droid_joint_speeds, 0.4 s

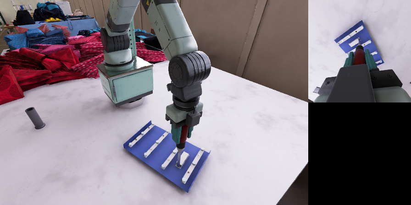R joints 3 45 0 90 0 45 0, 539 -61 187, 0 0 -100, -5 -100 0, 34. Camera 772 -308 553, -69 44 -58, 56 83 -3

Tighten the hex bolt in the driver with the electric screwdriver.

[0.00, 0.02, 0.00, 0.00, 0.00, -0.01, 0.00, 0.74]
